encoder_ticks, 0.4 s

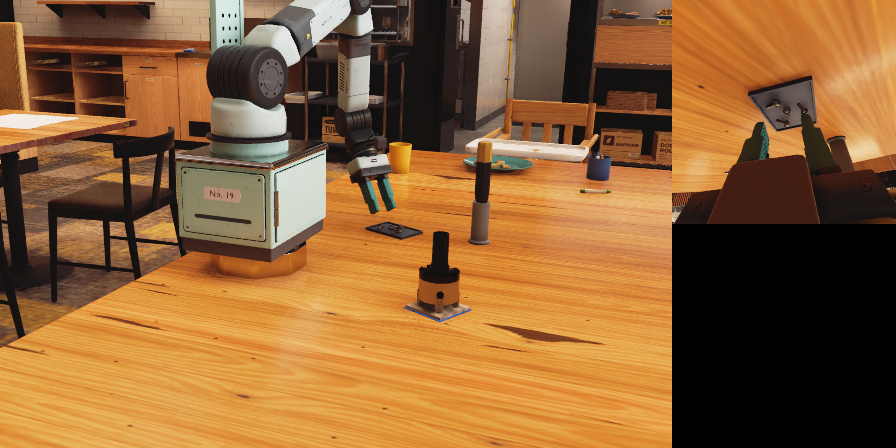R joints -76 57 10 109 -58 45 -15, 145 352 56, 45 -26 -85, 50 87 0, 40. Camera 705 -1314 498, -36 89 -27, 93 38 1
1181,2698,2161,3288,1388,2566,1882,40

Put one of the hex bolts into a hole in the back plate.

1112,2742,2127,3265,1345,2619,1908,40
